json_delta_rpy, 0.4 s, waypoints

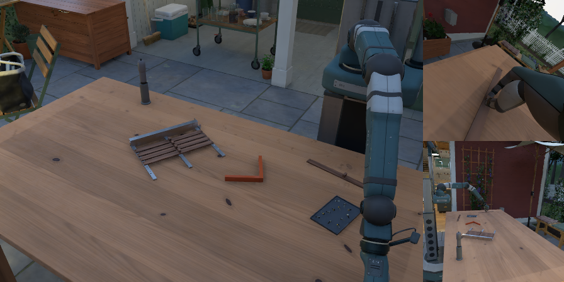R 740 271 20, -2 17 -99, 99 13 0, 0, tips 15 37 124, 16 55 125, 6 44 64. Base. Camera 1423 237 880, -71 -44 -55, -52 85 -1

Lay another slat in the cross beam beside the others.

{"arm": {"position": {"x": 0.1, "y": 0.2, "z": 3.1}, "rotation": {"roll": -0.1, "pitch": 0.0, "yaw": -0.1}, "thumb": {"thumb_x": 1.0, "thumb_y": 7.2, "thumb_z": -2.2}, "index": {"index_x": 1.9, "index_y": -8.3, "index_z": -3.1}, "middle": {"middle_x": 0.0, "middle_y": 1.0, "middle_z": -1.6}}, "base": {"forward": 0.5, "left": 0.0, "turn_left": 0.0}}
